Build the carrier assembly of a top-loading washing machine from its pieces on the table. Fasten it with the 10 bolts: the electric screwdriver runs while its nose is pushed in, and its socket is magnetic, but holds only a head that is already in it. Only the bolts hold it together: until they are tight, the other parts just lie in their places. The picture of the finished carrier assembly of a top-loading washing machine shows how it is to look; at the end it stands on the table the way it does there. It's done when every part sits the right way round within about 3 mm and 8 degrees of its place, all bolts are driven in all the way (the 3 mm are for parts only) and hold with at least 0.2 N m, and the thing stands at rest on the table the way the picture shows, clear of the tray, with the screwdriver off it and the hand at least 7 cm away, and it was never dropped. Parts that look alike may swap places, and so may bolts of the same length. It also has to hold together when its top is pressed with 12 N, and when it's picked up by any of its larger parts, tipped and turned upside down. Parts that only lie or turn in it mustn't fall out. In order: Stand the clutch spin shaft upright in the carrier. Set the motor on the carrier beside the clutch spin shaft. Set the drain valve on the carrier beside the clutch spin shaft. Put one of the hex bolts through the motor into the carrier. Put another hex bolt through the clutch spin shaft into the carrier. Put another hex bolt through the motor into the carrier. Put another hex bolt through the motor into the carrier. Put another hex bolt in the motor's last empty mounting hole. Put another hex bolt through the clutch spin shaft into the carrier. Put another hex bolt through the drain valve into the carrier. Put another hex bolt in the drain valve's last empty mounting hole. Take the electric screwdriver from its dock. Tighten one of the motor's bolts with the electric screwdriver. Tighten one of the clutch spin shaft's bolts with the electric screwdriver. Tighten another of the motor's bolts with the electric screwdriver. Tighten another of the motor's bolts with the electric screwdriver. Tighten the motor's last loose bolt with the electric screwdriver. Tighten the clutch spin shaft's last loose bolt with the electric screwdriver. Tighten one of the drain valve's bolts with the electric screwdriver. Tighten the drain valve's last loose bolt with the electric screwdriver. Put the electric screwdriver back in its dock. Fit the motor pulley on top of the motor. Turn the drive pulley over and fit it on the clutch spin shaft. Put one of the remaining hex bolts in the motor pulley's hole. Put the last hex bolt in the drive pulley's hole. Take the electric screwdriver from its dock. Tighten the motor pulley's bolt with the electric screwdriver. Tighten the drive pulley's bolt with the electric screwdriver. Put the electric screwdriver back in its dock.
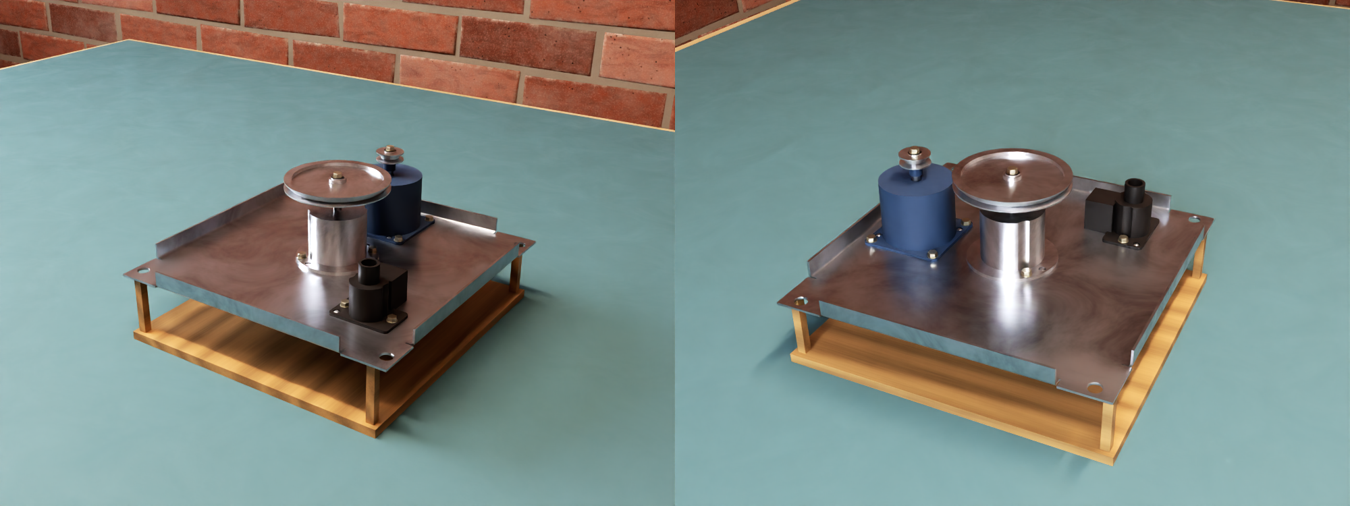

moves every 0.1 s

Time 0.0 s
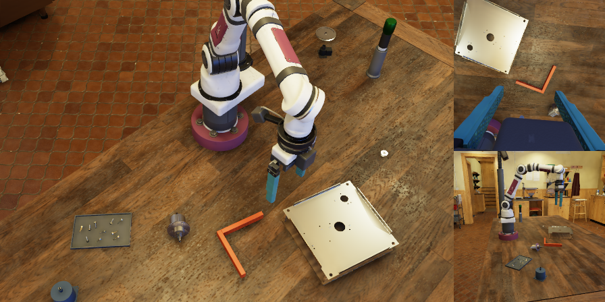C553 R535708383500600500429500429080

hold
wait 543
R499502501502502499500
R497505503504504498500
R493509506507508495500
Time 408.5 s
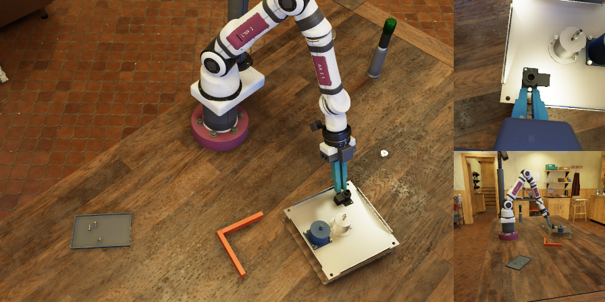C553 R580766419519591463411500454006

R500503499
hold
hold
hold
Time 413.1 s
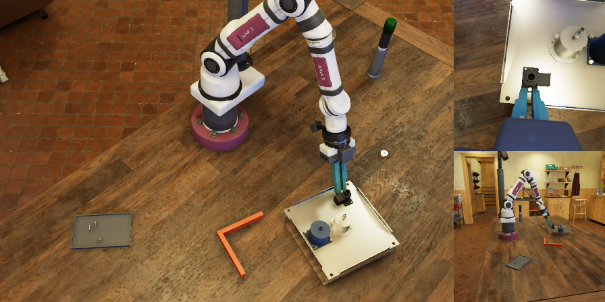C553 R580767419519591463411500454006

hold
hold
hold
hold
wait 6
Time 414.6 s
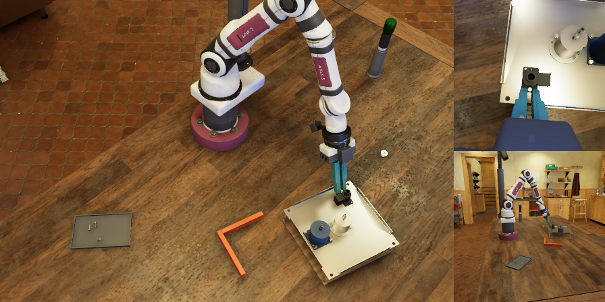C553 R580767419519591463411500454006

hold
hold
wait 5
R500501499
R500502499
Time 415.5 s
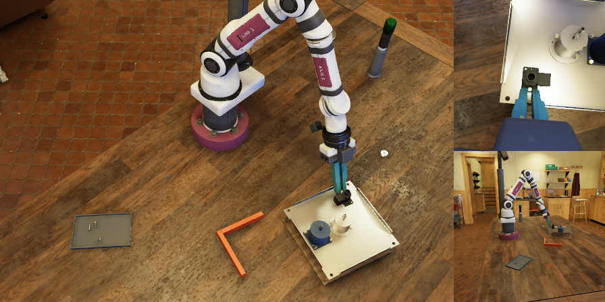C553 R580767419519591463411500454006

R500503499499500500504
hold
hold
hold
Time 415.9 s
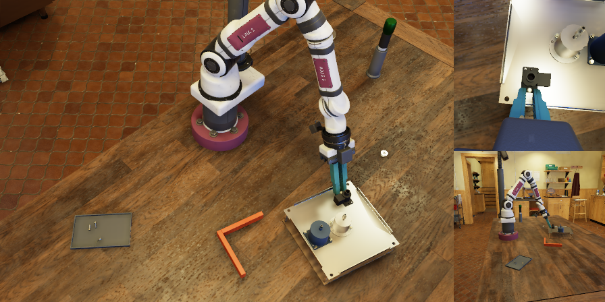C553 R580768419519591462411500454010

R501499500
R500496500
R499493500500501500500
R495490501500502500500
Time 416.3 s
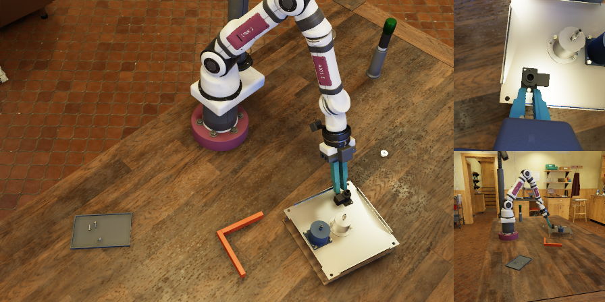C553 R580766419519591462411500455010

R489490500500503500500
R481490498500507501500
R471492496500511502511
R461496495500514503500
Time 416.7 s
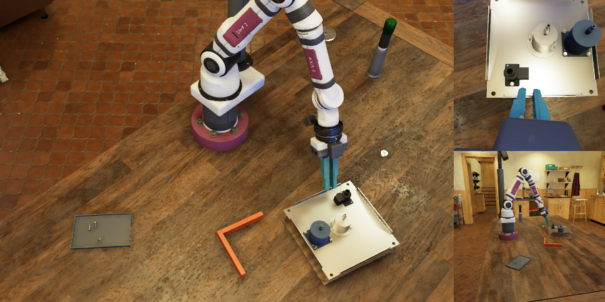C553 R570762418513591460406499466010

R453500493500517503500
R446503492500519503500
R442505491501520503500
R442506491501521503500
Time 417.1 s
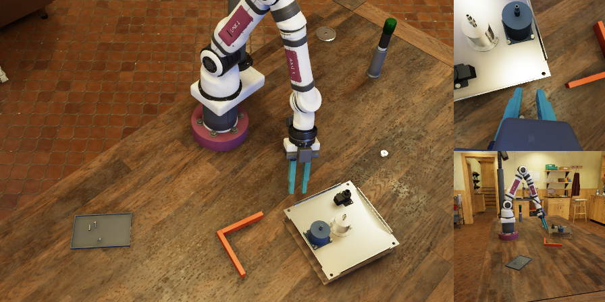C553 R548763414500592460400496492021

R443506491501521504500
R442505492502521504500
R442504493503521503500
R443504494503520502500
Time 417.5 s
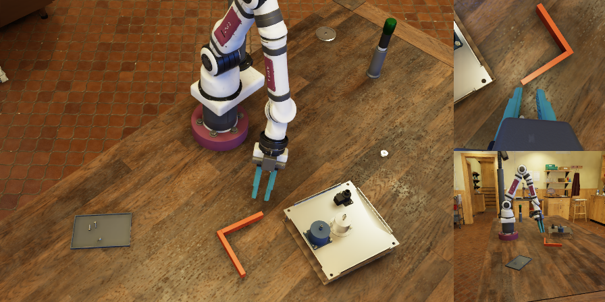C553 R524765411486593466402493521021

R444504494503520502500
R443503494503520502500
R443503494504520501500
R443503494504520500500
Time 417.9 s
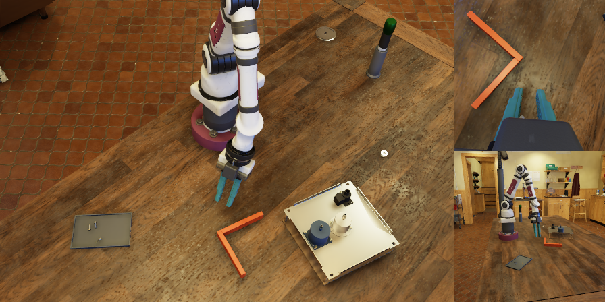C553 R501766408478595477412491546021

R443504494504519500500
R444504494504519499500
R446503493504519498500
R447502492503519498500
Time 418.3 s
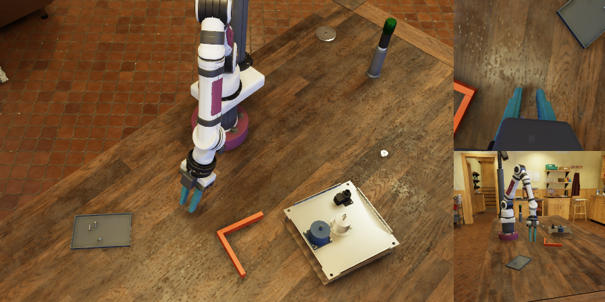C553 R478768406478597489427491568021

R447502491503518497500
R447502491503518497500
R447502491502518496500
R446502492501518496500
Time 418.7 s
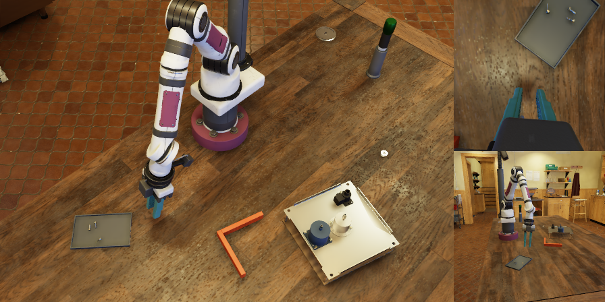C553 R456770403483599498446493584021

R445503492501517495500
R445504491500517495500
R446504490499517495500
R449505492499516495500
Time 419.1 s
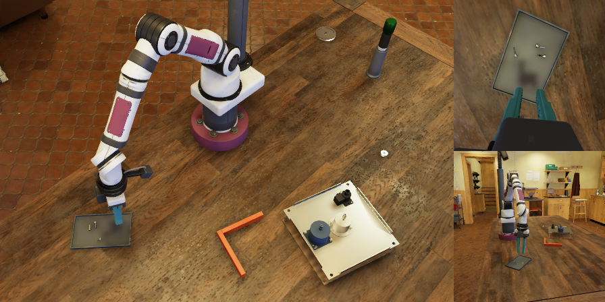C553 R437771399492600501465496593021

R454507493498514495500
R461508494498511496500
R470509495498509497500
R480509496499506499500
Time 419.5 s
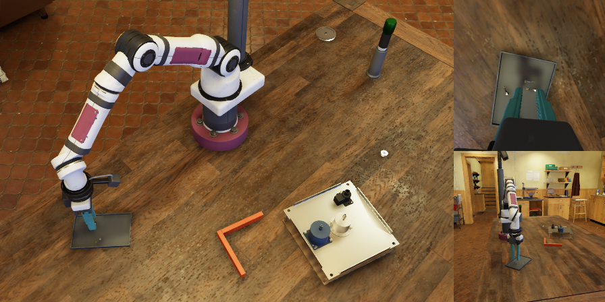C553 R420774397500600500482500598021

R488509498499504500500
R494507499
R498505499
hold
